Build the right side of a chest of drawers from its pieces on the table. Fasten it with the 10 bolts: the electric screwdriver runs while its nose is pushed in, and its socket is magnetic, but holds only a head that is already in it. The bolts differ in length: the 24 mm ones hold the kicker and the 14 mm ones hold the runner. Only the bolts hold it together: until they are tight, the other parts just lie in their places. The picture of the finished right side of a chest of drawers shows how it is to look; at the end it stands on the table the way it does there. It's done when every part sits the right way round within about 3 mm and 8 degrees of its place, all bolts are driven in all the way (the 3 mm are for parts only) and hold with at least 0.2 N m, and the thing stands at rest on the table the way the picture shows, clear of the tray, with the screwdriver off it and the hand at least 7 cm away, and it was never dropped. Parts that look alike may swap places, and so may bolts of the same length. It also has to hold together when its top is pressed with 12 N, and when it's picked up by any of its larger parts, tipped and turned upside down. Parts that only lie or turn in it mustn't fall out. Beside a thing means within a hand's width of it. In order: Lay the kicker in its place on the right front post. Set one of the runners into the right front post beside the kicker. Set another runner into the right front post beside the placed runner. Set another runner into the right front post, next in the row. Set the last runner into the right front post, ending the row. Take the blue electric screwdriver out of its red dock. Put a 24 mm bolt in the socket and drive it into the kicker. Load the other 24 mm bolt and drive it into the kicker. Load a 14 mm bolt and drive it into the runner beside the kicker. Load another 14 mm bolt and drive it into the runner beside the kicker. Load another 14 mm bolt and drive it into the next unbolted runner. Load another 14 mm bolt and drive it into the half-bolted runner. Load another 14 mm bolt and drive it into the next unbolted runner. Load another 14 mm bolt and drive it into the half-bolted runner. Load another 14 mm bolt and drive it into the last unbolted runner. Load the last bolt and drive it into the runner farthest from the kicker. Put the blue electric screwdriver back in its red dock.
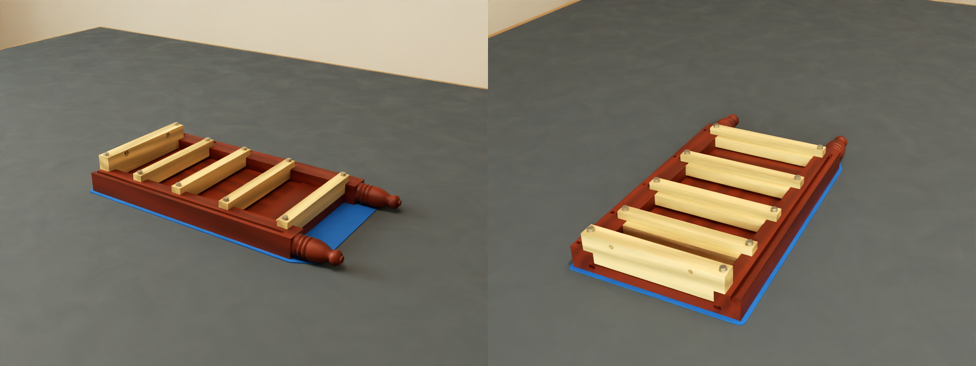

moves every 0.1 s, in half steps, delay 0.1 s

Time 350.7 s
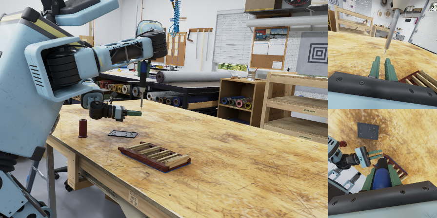C511 R477529588500600499598501522032e491491515 L477575589597507522522498402014e385534632

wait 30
L498500499
R504500495 L490500496
R509504489 L480498496499500502496
R518510479 L470502495489500504500
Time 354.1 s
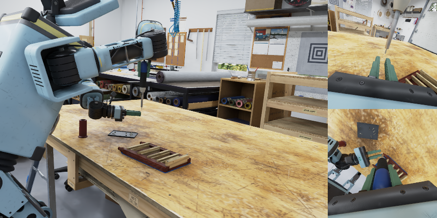C511 R478530587500600499597500522032e492492513 L475575588597507522522498402010e384534632

R525514469 L463506497478498507500
R532518461e526506459 L468512506460492512500
R535522457 L475520513443488519500
R538522454 L481524515436484521500
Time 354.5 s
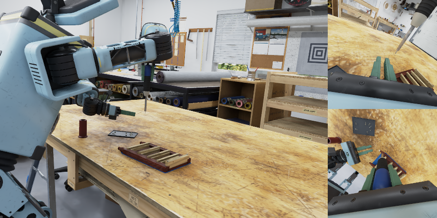C511 R485533579500600500598500522032e497494504 L468577590595523522529472408010e376534636

R539528452 L481528515432480523500e470502519
R539520452 L484520518435476523500
R539520452e519510448 L481520518436472524500
R540518455 L481518518439468524500
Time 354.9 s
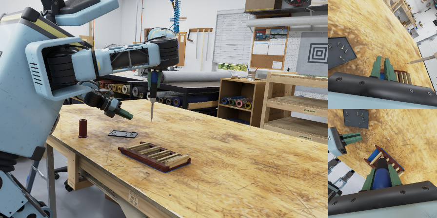C511 R494539568500600500598500522032e502498493 L464583594584551520551439439010e370534639

R540524455 L479522518441464525500
R538528454 L477526520442458526500
R537520455 L480522517446456528500
R537522455 L480522517451452529500
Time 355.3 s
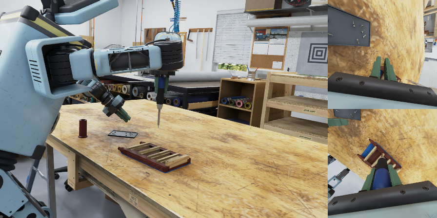C511 R502545558500600500598500522032e505502482 L460588598566574515576436487010e367534640

R537524455 L477518517454450528500
R538524456 L475518516458448530500e510500501
R538522456e504510456 L475520516462444531500
R537522455 L477518517467442532500
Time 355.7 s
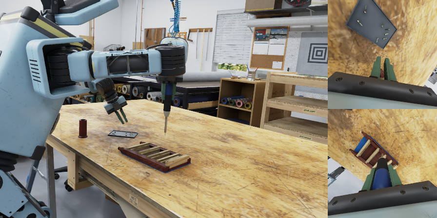C511 R510551548499600499597501522032e507505472 L455593602541591510582458539010e369535640

R537518455 L477514517469442532500
R535524457 L475518516474438533500
R532524461 L477520517479438532500
R526522467 L477522520485446529500e518504489
